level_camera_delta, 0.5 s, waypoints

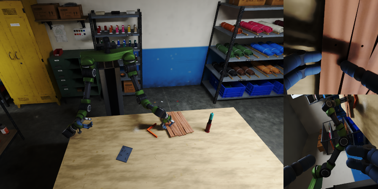R -454 1021 1069, 93 -4 36, -4 98 21, 46, tips 0 -32 129, 12 31 130, -12 31 131. L 243 1218 1178, 13 99 1, 96 -13 25, 28, tips 0 23 128, 12 -22 131, -12 -22 131. Base. Camera 2000, -1 57 82, 100 1 0

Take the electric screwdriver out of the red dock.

R500500500500500500499t500500500i500500500m500501500 L499436500500500500505t500503501i500498500m500497499 B500500500
